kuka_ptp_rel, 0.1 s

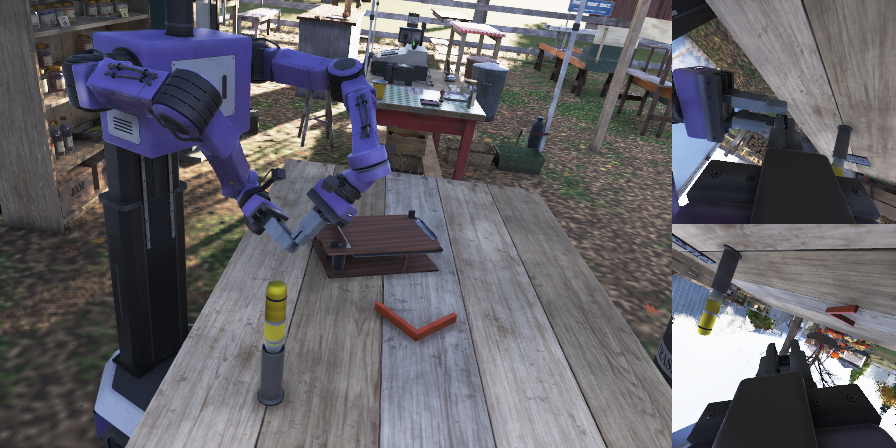R joints 99 8 43 122 -107 -132 -21, 467 -97 157, 91 -26 -32, 4 83 -55, 19. L joints 93 7 67 63 -11 -79 140, 488 -90 178, -41 -49 -77, 91 -26 -32, 4. Torso joints 779. Base. Camera 1010 -873 685, -44 78 -45, 84 53 10

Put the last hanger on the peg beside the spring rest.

R: PTP_REL {A1 0.01, A2 0.01, A3 0.00, A4 -0.02, A5 -0.06, A6 0.12, A7 -0.10}
R: GRIP(34.4)
L: GRIP(5.2)
